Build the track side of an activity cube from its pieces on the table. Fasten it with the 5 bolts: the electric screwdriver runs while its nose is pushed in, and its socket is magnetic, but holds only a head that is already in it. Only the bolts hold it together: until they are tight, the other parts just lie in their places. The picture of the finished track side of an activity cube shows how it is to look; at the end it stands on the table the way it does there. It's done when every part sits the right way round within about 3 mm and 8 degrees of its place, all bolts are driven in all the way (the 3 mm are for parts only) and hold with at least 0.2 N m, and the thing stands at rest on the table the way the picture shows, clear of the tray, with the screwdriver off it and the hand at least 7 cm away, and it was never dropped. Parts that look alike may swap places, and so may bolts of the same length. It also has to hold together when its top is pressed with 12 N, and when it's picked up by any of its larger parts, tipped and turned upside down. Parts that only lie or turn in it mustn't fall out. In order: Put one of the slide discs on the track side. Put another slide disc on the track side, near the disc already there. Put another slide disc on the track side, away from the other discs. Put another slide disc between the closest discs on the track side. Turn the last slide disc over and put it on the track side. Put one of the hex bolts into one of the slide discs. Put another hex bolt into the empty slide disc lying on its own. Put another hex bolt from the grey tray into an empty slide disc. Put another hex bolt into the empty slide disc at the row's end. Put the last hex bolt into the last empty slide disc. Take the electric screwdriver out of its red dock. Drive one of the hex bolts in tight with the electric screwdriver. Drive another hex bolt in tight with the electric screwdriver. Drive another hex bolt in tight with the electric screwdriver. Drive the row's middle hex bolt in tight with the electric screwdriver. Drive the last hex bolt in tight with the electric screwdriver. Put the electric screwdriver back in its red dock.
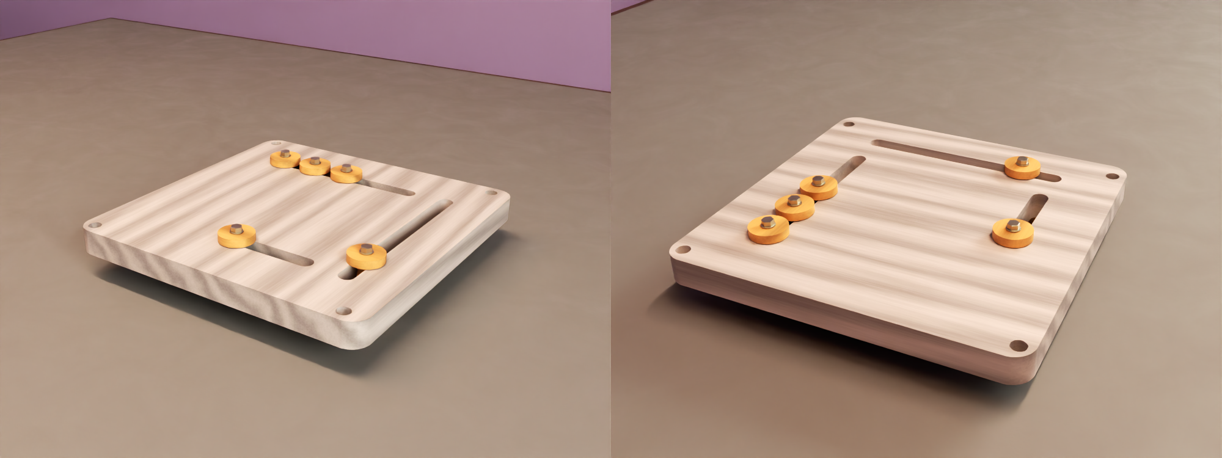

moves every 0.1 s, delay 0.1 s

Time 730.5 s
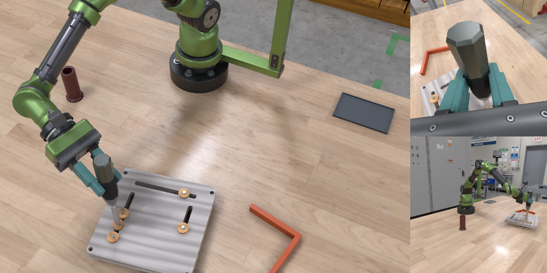C551 R457695375569541440435498424032e460636465

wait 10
R500500499
R501500498
R501500499
R501500501
hold
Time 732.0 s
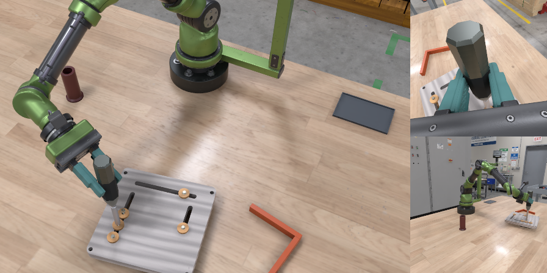C551 R458695375569542440435499424032e460636465

R499500501500500499500
hold
R499500499
hold
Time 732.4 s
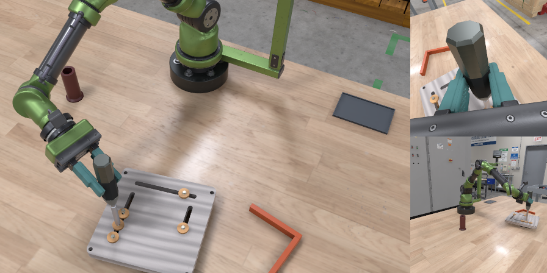C551 R457695375569541440435498424032e459636465

R501500499
hold
hold
R500499501
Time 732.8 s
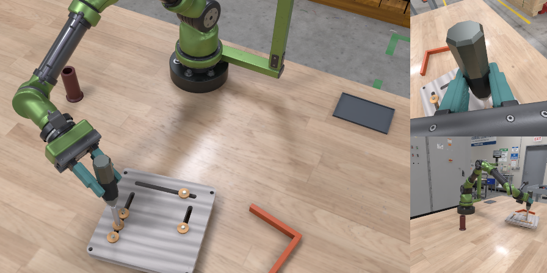C551 R458695375569542440435499424032e460636465

hold
hold
hold
hold
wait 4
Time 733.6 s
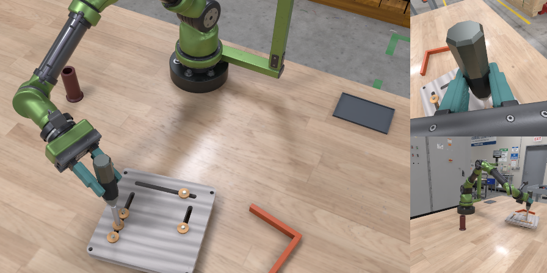C551 R458695375569541440435499424032e460636465

hold
hold
hold
hold
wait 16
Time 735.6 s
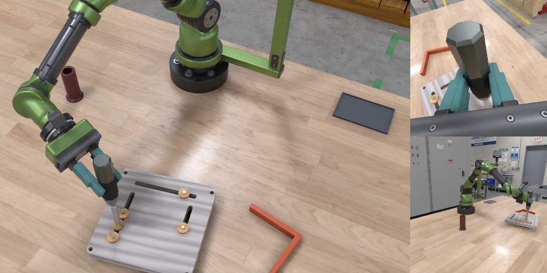C551 R458694375569541440435499424032e460636465

hold
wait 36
R500500499
hold
R500501499
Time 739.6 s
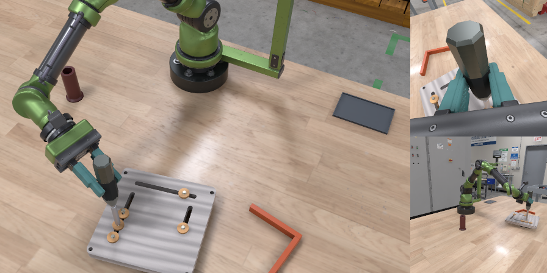C551 R458695375569541440435499424032e459636465

R501501500
R501500501
R500500502
R499500501
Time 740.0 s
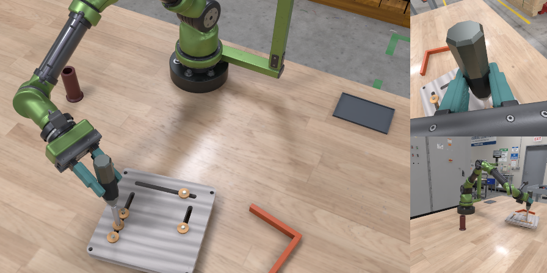C551 R458695375569541440435499424032e460636465

R499500500
R499500499
R500500499
hold
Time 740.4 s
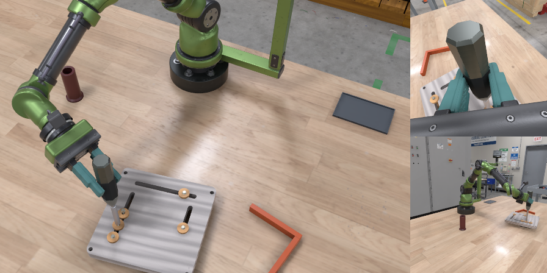C551 R457695375569541440435499424032e459636465

hold
hold
R500499500
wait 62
R500501500501500500500
R500503499502500500500
R499504499
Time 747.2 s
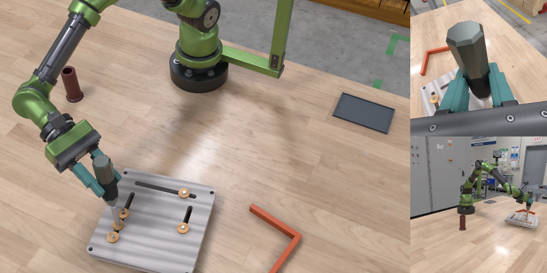C551 R458695375569542441435499424032e459636465

R499505500
R499505501
hold
hold
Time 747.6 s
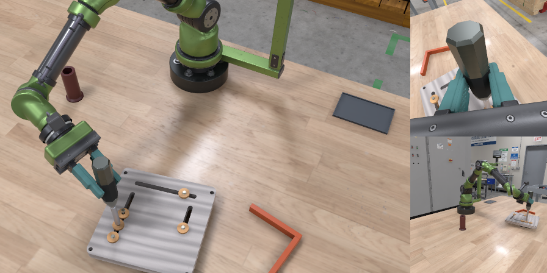C551 R457695374569542441435500424032e459637464

R500503500
R500502500
R500500500
R500500500
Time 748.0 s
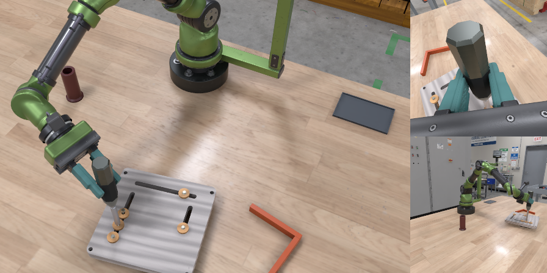C551 R457695374569542441435500424032e459637464

hold
hold
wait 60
R500502501
R500503501
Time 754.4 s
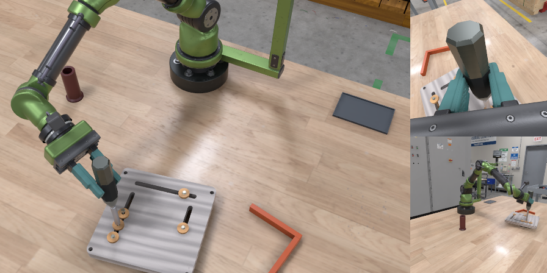C551 R457695374569542441435500424032e459636464

R499504501
hold
R500503500
R500504500
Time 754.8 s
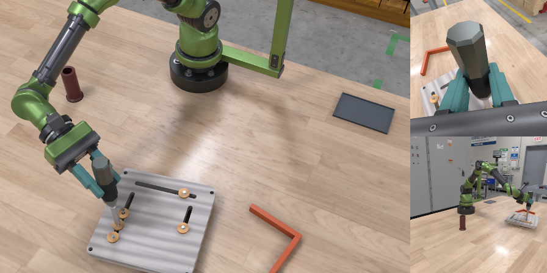C551 R457695375569541441435500424032e459637464

hold
hold
R500504500
hold
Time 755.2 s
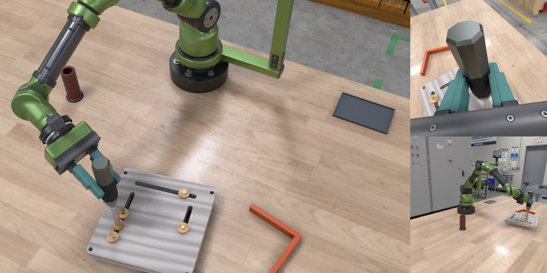C551 R457695374569542441435500424032e459637464

R500504500
R500504501
hold
R500504500
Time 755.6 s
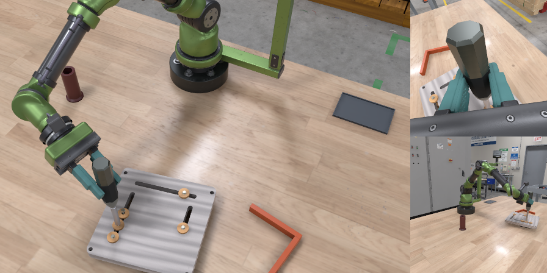C551 R457696375569541441435500424032e459637464

R500504500
hold
R500504501
R501504501
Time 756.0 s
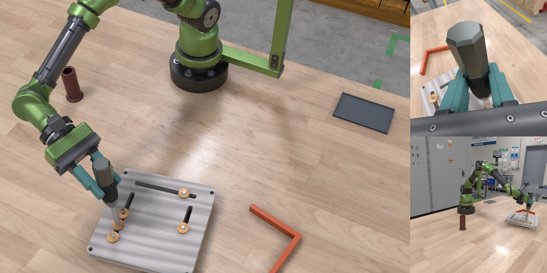C551 R457696374569542441435500424032e459637464

hold
R501504500
R501504500
hold
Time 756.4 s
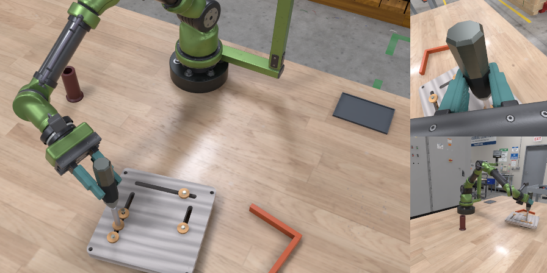C551 R457696375569542441435500424032e459637464

R502504501
hold
R502504501
hold
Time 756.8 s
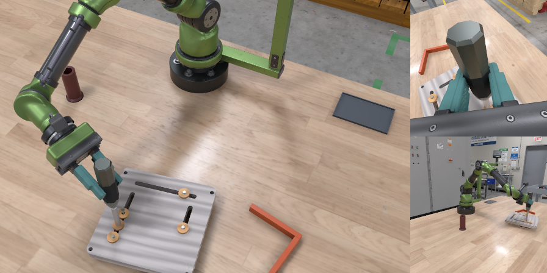C551 R458697375568542440435499424032e459637464

R502504500
R502504500
hold
R502504501
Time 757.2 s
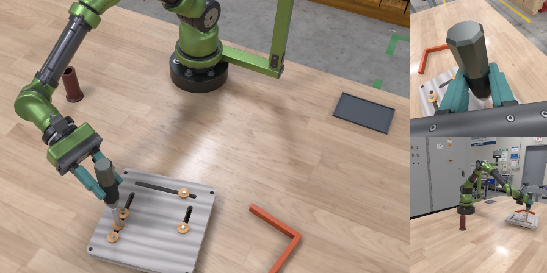C551 R458697375568542440435499424032e459636464

hold
R502504501
hold
R502505500
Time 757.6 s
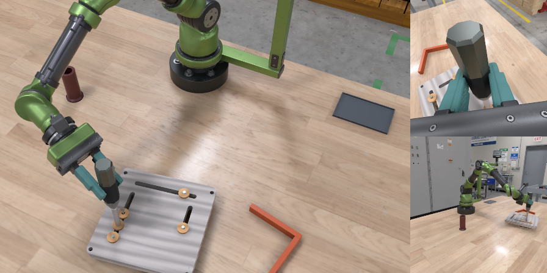C551 R458697375568542440435499424032e459636464

hold
R502504501
hold
hold
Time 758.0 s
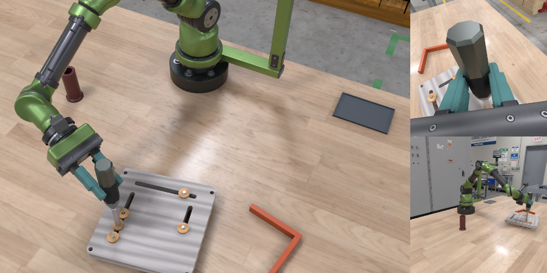C551 R458697375568542440435499424032e459637464

R502505500
hold
hold
R502504501
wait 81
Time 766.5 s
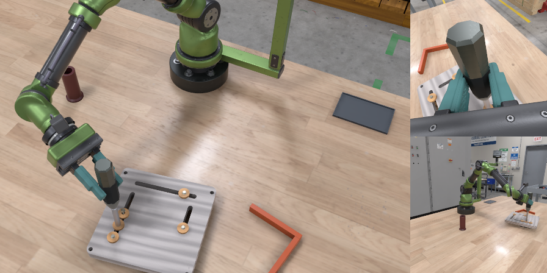C551 R458697375568542440435499424032e459637464

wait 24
R501502499
R500499498
R501499499501500501500
R504500501499500503500
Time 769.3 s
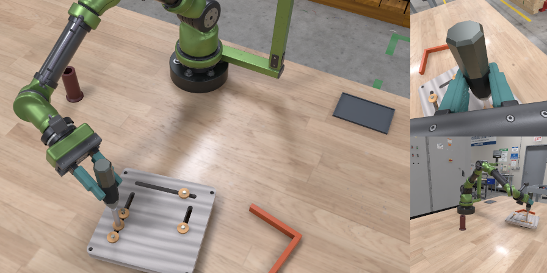C551 R458697374569543441435500424032e459637464

R508501504497500506500
R511502505496500509500
R514503506495500512500
R517503507494499514500
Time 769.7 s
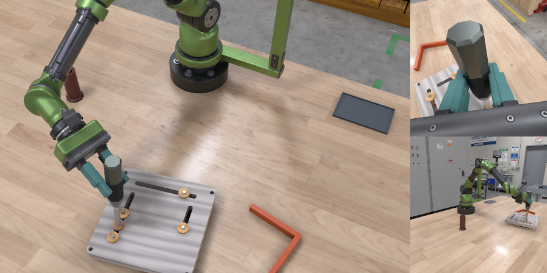C551 R461697376564546438435490425032e462633466

R518505508494499515500
R518506507494499516500
R516506507495499515500
R514506506496499512500
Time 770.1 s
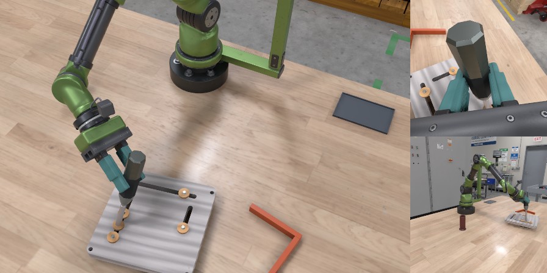C551 R468698379553553434439470427032e470626472

R509505505497500509500
R505503503498500505500
R502500502
R501497501
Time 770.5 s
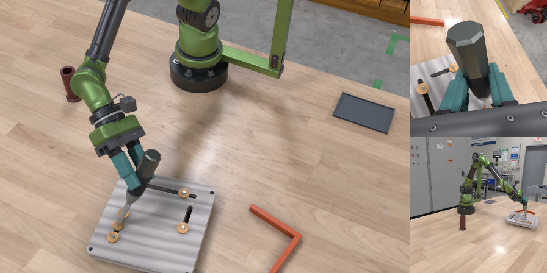C551 R472700381548555431443460428032e474622475

R499492501502501497500
R496487501503501494500
R492485502504500491500
R489485502505500489500
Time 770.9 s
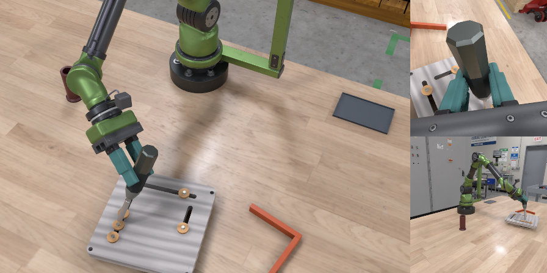C551 R471697381551554433441465427032e474622476

R486486502506500486500
R484488502506500485500
R483492503506500485500
R485495502505500487500
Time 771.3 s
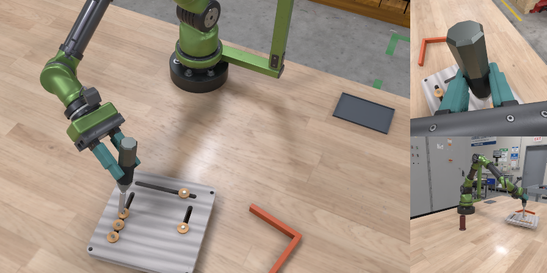C551 R465691382561549438436485425032e469625474

R488498501504500489500
R491499501503500492500
R494500501501500495500
R497501500500500498500
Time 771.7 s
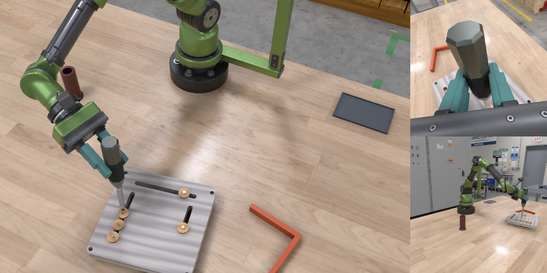C551 R460691383568543441435499424032e464629471

R499501500500500499500
hold
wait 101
R500500499
R500502497
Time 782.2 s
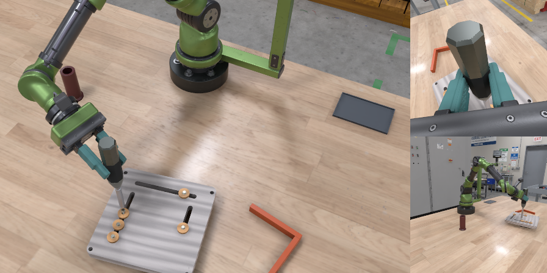C551 R459691383569543441435500424032e462630471

R501504497
R501504498
R500502499
hold
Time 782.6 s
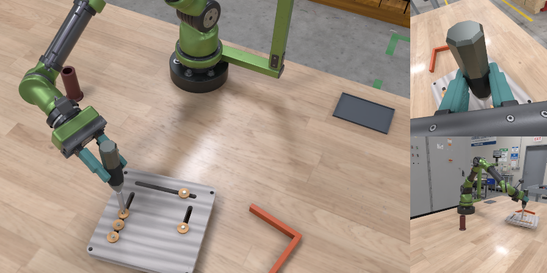C551 R460693382569543441435500424032e462631470

hold
R500499500
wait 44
R500500500
R500502500
R500502501
R500502501
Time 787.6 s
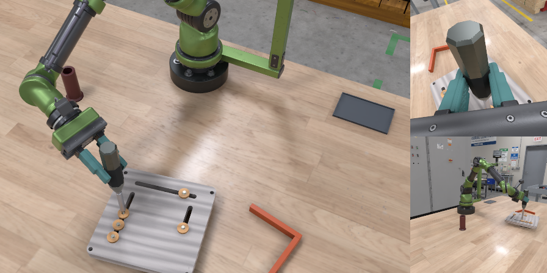C551 R460694382569543441435500424032e462631469

hold
hold
R499499499
R499499499
